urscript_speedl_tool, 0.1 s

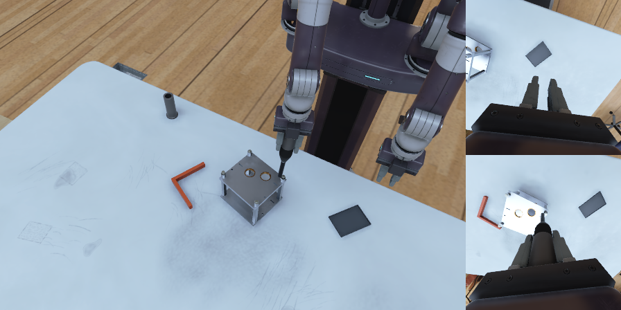R 146 794 596, -4 100 -6, 99 3 -16, 38. L 399 812 504, 0 100 0, 90 0 -43, 22. Base. Camera 1863, 0 81 58, 100 0 0

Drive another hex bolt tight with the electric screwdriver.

speedl(in_tool([0.001, 0.008, -0.010, 0.00, 0.00, 0.00]), a=5) # right
rq_move(255) # right
speedl(in_tool([0.006, 0.007, -0.001, 0.00, 0.00, 0.00]), a=5) # left
rq_move(196) # left
set_base([0.000, 0.000, 0.00])
